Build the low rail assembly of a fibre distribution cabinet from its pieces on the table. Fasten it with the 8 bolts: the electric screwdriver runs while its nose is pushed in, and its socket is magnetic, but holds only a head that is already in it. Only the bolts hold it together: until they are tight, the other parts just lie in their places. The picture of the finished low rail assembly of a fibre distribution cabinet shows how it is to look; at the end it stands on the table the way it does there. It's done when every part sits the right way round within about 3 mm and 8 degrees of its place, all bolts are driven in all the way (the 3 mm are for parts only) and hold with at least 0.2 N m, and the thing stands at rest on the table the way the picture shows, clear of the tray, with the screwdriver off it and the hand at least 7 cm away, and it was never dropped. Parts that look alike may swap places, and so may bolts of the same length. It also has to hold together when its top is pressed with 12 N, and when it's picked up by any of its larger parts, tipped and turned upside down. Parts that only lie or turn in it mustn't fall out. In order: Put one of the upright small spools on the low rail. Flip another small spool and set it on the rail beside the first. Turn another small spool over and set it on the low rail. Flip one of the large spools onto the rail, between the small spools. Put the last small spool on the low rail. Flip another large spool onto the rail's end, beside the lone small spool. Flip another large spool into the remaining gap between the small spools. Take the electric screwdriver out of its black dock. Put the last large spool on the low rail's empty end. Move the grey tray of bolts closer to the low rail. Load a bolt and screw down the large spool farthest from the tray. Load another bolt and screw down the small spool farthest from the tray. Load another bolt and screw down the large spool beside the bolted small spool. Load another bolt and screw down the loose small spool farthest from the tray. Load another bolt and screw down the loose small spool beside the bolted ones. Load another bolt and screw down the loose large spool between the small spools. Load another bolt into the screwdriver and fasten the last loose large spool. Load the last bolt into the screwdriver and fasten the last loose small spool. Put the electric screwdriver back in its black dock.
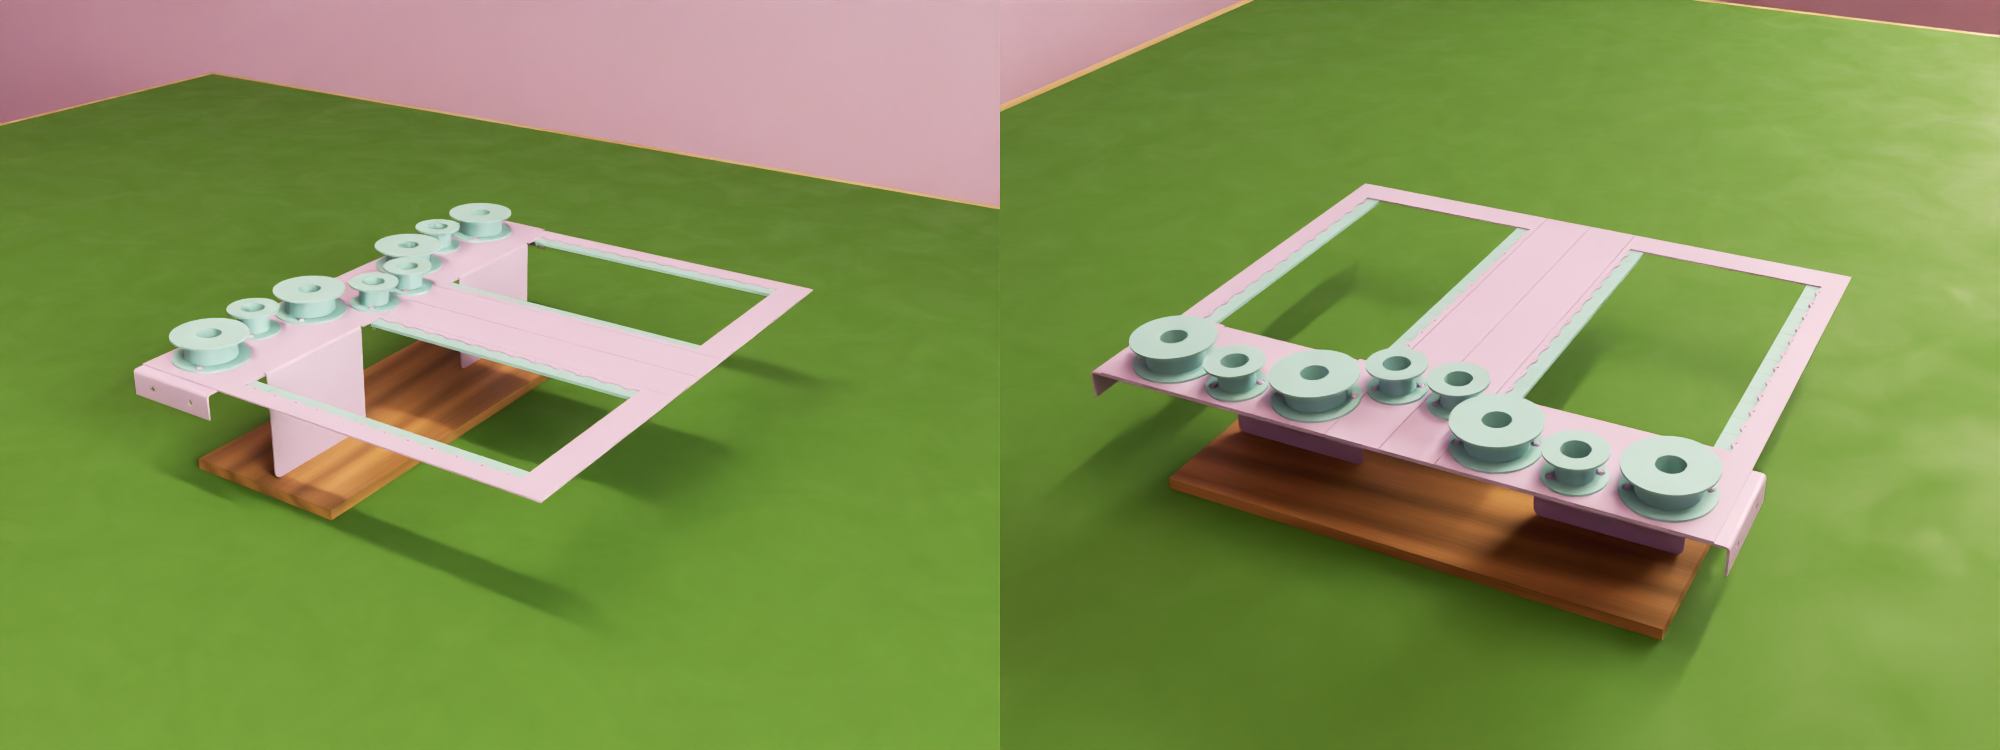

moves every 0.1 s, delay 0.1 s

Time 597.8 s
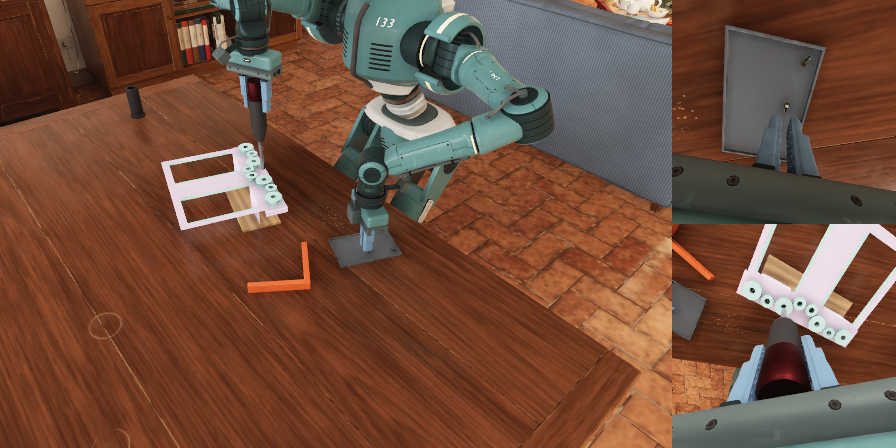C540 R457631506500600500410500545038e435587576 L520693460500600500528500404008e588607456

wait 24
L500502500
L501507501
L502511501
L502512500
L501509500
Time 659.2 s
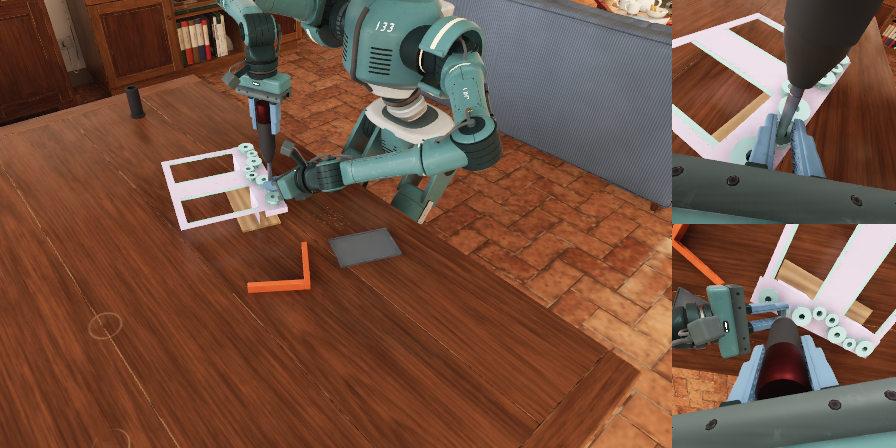C540 R463640497500600500411501545038e441587570 L462676499433549556564500577017e567621455

R500499499
hold
hold
R500500499
R500500500
R500500500
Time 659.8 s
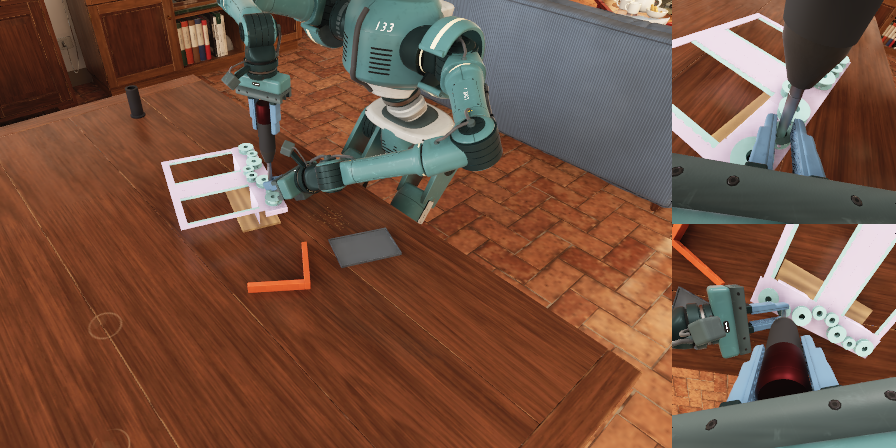C540 R462640497501600500411500545038e441587569 L462676499433549556564500577017e567621455

R500500500
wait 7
R500499500
R499499501
hold
R499500500
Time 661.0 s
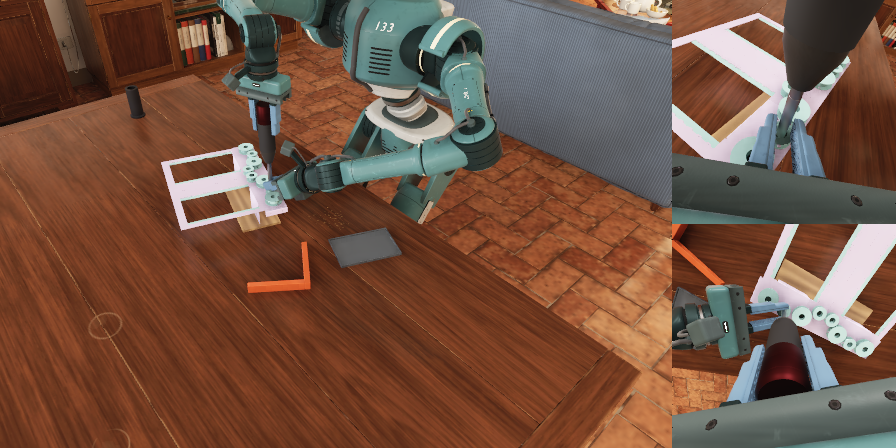C540 R462641497501600500411501545038e441587569 L462676499433549556564500577017e567621455

R499500500
hold
R499500501
hold
hold
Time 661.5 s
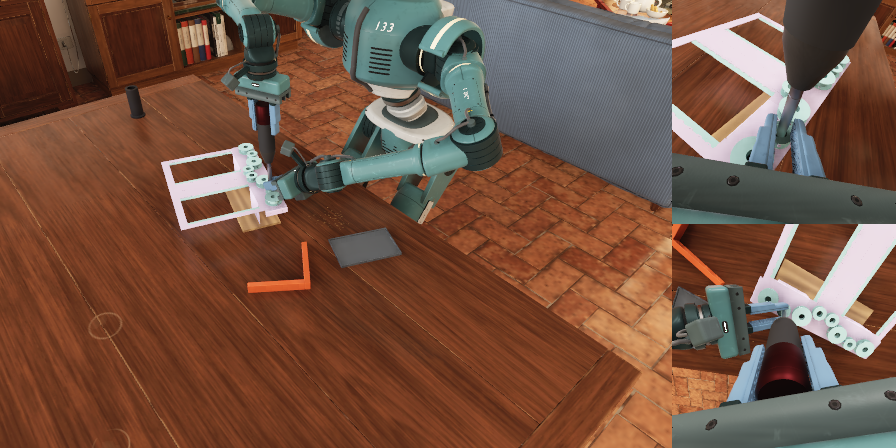C540 R462641498501600500411501545038e441587570 L462676499433549556564500577017e567621455

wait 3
R500501500
R501502499
R501503499
R500504499
hold
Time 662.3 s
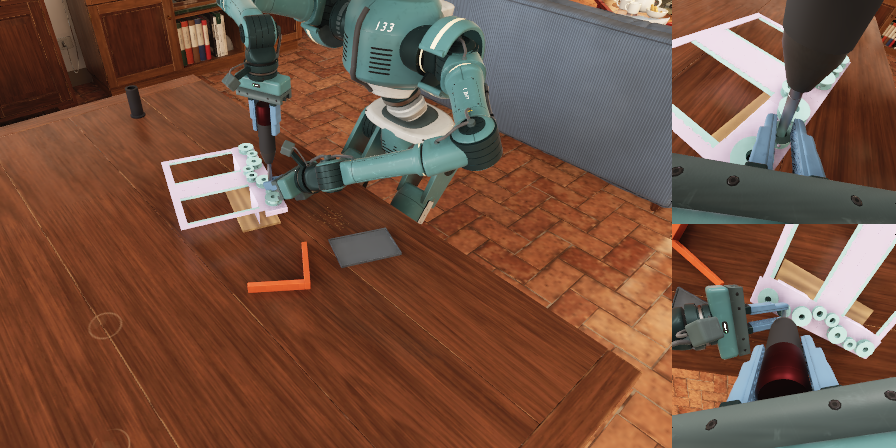C540 R463641497500600500411501545038e441587569 L462676499433549556564500577017e567621455

R500503500
R500503500
R500504500
hold
hold
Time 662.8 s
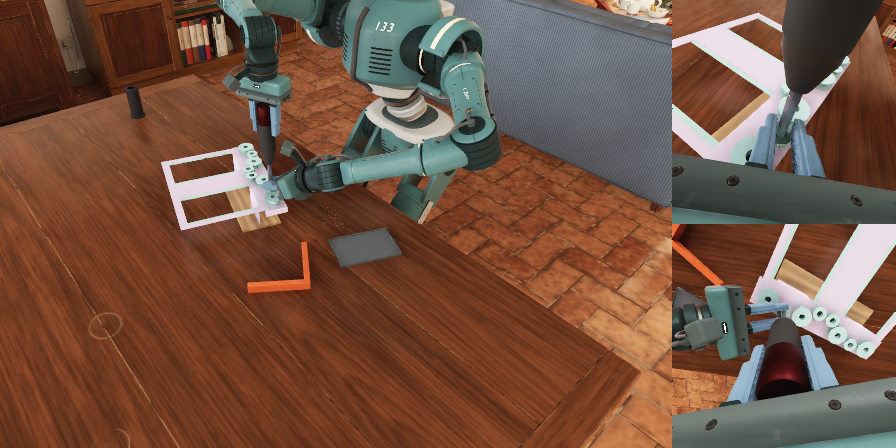C540 R463641497500600500411501545038e441588569 L462676499433549556564500577017e567621455

hold
hold
R500504500
hold
hold
